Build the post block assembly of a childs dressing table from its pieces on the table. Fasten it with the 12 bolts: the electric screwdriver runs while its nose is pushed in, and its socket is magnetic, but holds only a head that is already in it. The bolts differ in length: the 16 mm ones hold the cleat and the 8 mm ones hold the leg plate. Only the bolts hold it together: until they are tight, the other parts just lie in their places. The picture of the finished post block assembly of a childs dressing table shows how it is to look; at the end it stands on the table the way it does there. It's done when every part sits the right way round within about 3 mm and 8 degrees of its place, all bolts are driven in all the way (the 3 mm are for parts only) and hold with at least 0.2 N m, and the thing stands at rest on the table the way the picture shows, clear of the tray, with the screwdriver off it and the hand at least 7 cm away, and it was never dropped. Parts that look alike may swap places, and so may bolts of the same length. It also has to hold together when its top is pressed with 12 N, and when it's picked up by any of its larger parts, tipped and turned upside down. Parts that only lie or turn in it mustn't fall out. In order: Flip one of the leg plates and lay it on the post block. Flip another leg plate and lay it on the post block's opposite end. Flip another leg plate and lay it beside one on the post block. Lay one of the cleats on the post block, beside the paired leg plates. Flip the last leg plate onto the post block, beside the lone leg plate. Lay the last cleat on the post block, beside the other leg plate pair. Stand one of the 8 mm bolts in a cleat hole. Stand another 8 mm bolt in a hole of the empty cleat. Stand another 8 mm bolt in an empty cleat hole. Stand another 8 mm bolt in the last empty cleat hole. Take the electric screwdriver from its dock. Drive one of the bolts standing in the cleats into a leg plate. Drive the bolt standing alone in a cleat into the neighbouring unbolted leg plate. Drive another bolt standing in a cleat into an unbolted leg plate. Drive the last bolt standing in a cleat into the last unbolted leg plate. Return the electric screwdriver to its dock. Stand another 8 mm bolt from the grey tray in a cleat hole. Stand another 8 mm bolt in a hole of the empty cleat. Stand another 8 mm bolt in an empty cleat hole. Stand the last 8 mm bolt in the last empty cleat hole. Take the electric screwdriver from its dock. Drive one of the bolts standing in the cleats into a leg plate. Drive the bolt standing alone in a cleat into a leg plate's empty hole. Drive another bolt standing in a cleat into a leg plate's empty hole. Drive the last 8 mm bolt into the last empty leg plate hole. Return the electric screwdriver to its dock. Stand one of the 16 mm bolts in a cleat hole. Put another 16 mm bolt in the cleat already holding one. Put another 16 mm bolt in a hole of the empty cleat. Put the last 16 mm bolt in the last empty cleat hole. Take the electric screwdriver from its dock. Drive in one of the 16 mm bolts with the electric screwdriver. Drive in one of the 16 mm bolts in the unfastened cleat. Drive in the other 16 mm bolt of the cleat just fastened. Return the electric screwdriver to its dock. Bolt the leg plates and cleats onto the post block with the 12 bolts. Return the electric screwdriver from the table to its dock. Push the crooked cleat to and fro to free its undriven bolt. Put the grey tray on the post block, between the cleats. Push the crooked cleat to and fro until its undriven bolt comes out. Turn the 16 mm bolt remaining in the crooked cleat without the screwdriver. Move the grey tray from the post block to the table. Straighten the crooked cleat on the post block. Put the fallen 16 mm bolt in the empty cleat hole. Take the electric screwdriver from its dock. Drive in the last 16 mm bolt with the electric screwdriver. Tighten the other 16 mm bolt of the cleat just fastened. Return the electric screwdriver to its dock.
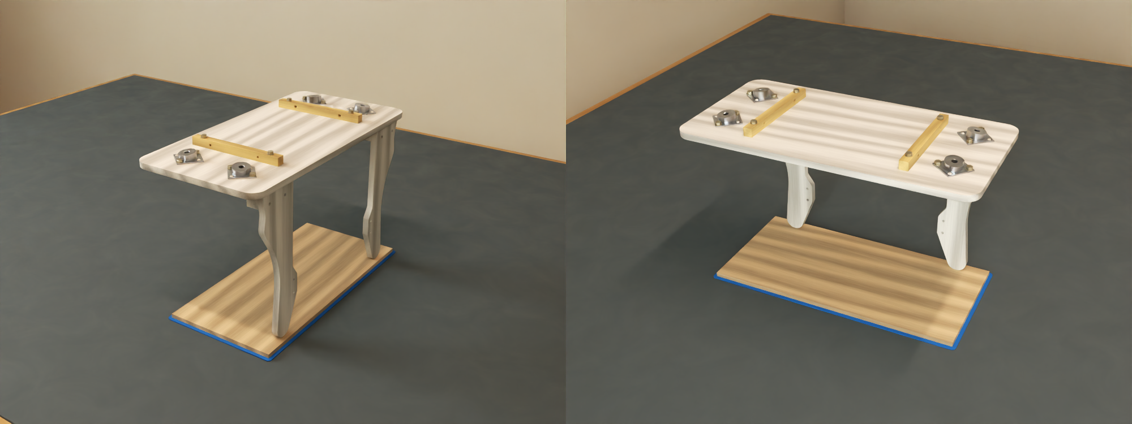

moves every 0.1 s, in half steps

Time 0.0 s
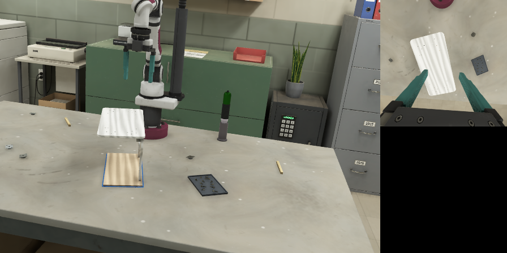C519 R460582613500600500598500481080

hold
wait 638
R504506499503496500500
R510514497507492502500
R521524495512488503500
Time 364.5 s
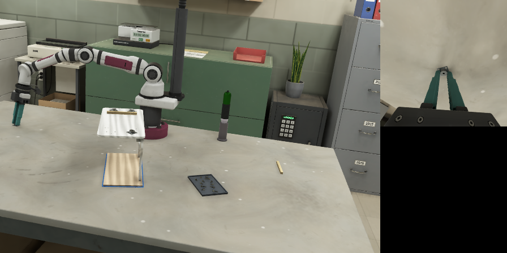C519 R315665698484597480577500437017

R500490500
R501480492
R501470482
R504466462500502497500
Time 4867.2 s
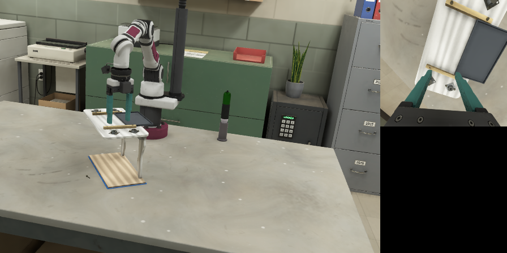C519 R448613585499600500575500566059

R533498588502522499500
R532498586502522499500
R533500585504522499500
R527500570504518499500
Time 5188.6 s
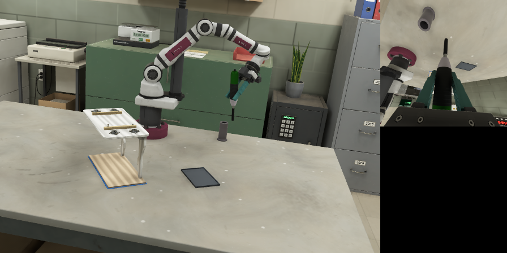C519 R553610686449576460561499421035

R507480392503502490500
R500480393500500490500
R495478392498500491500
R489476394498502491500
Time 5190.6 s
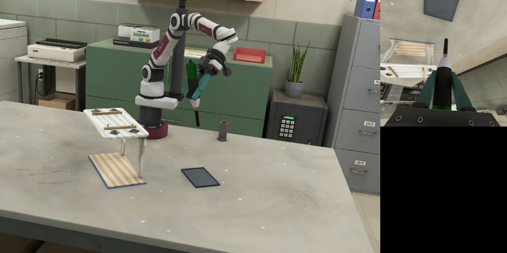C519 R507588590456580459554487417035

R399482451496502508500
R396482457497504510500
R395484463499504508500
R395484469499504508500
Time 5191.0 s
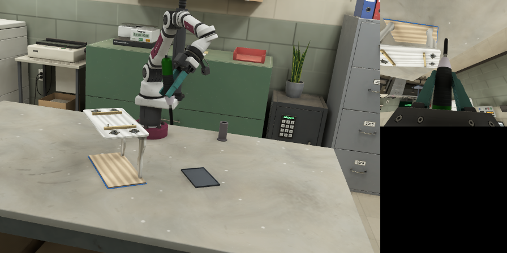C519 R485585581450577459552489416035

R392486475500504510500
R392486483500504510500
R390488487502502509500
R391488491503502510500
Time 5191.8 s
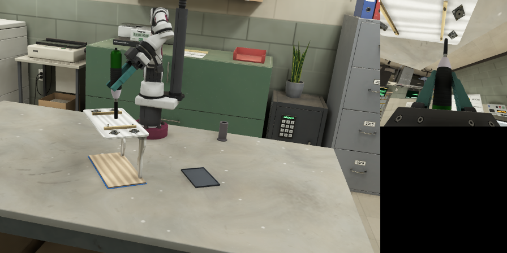C519 R440582576439571465549498413035

R460516500501502504500
R480516500
R493512500
R500506500
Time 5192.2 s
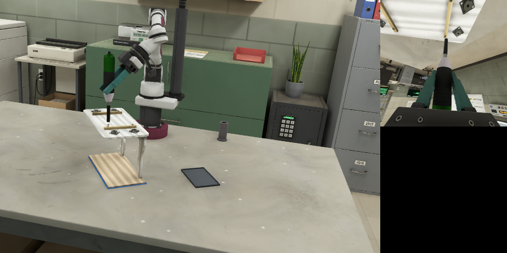C519 R436585576438570465548499412035

hold
hold
R500498500
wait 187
R500500503
R501502504
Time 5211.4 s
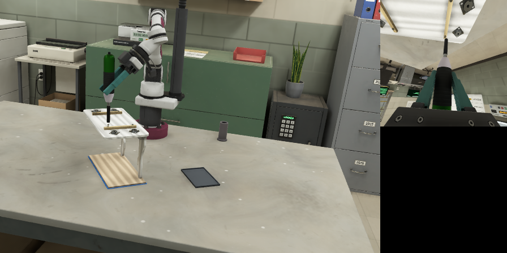C519 R436585576438570465548499412035

R502502506
R502502506
R501504504
R500504500
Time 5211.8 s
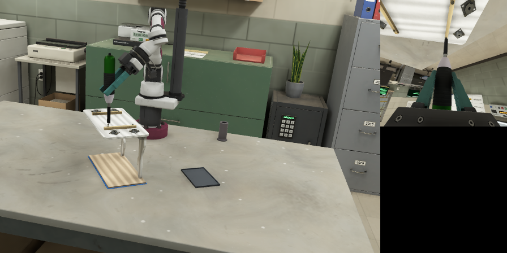C519 R436587577438570465548499412035

R500504500
R500504500
R500504500
R500504500
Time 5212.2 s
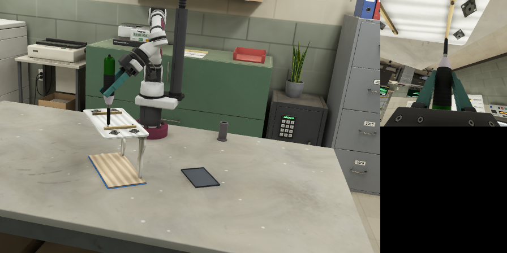C519 R436587577438570465548499413035

R499504498
hold
R499502498
hold
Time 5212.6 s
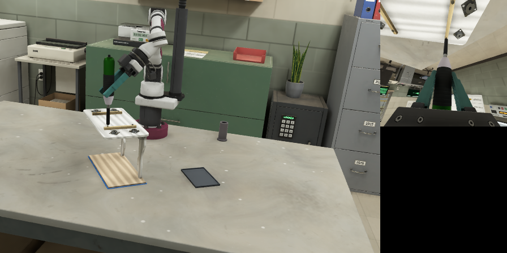C519 R436588576438570465548500412035

hold
hold
hold
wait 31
R499504498
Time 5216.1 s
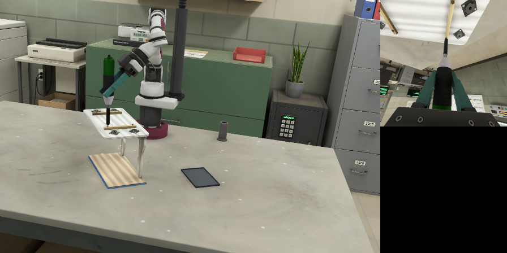C519 R436588576438570465548500412035

hold
R500504500
R500506500
hold
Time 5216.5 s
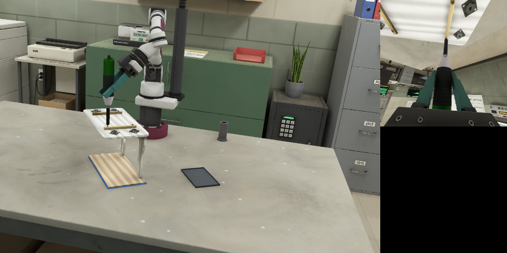C519 R436588576438570465548500413035

hold
hold
hold
hold
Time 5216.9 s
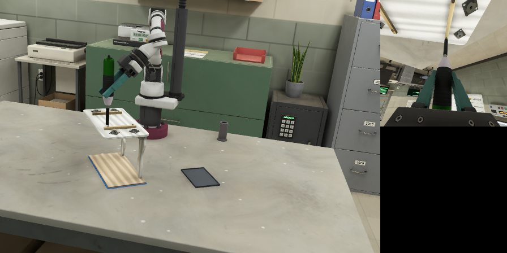C519 R436588576437570465548500413035

hold
R500504500
hold
hold
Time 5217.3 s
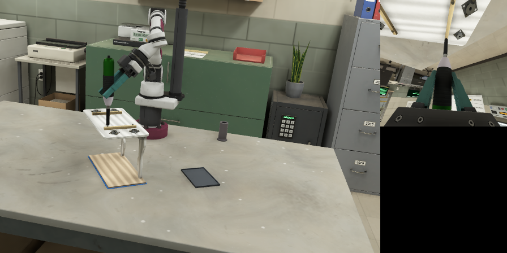C519 R436588576438570465548499413035

hold
hold
hold
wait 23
R500504500
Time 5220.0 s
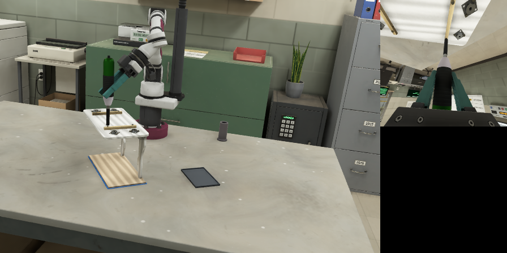C519 R436588577438570465548499412035

hold
R500504500
R500504500
hold
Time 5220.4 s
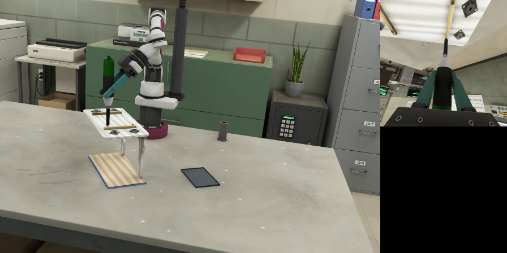C519 R436589577438570465548499412035

hold
hold
hold
R500504500
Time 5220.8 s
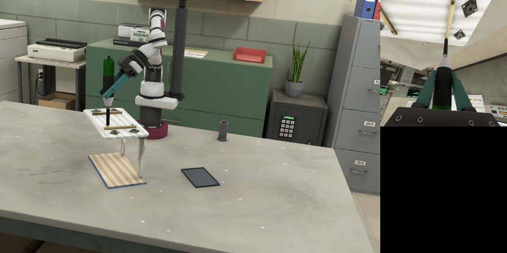C519 R436589577438570465548499412035

hold
R500504500
hold
R500504500
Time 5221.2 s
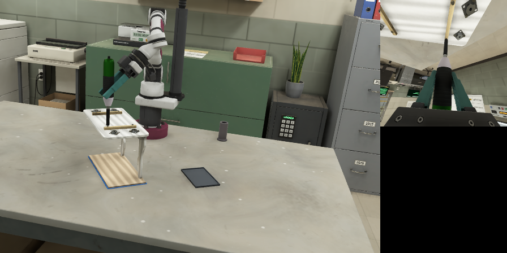C519 R436589577438570465548499412035

hold
hold
hold
hold
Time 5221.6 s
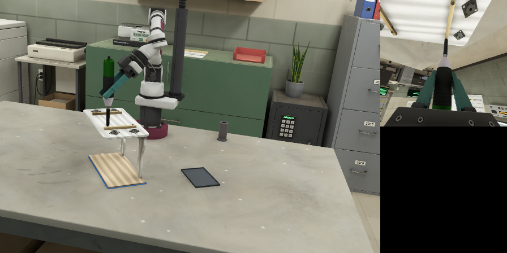C519 R436589577438570465548499412035

hold
hold
hold
hold
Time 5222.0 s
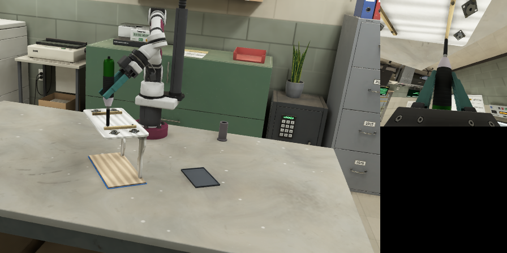C519 R436589577438570465548499412035

hold
hold
hold
hold
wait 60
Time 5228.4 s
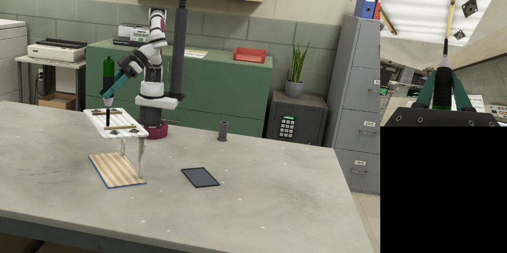C519 R436589577438570465548499412035

R500504500
R500506500
hold
R502506499
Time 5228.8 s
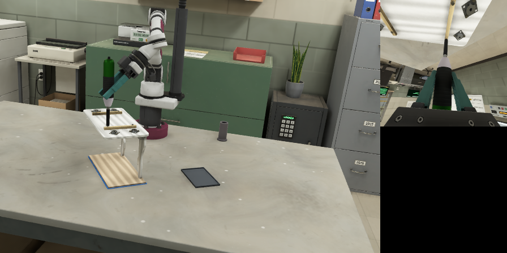C519 R436589577438570465548499413035

hold
hold
hold
hold
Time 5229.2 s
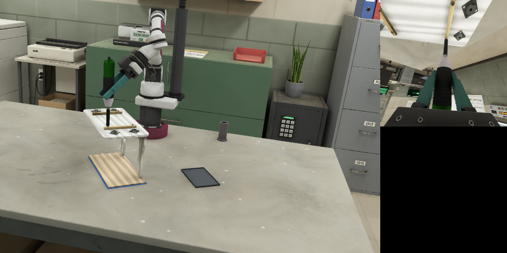C519 R436589577438570465548500413035

R499504498
hold
R500506500
hold
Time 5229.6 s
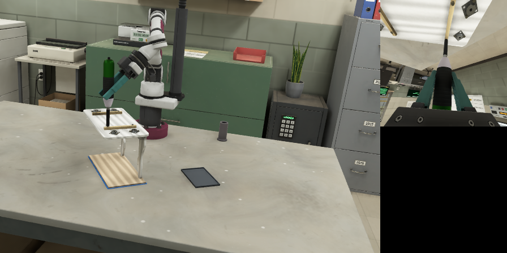C519 R436590577438570465548499413035

R500504500
hold
hold
hold
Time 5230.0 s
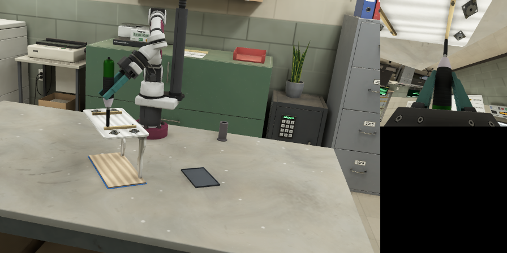C519 R436590577438570465548499413035

R500506500
hold
hold
hold
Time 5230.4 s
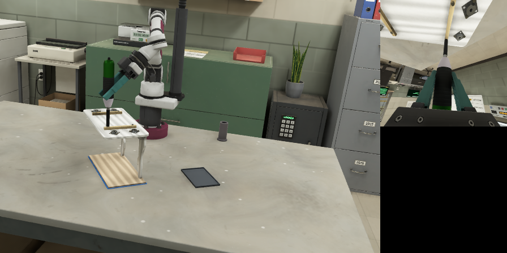C519 R436590577438570465548499413035

hold
hold
hold
hold
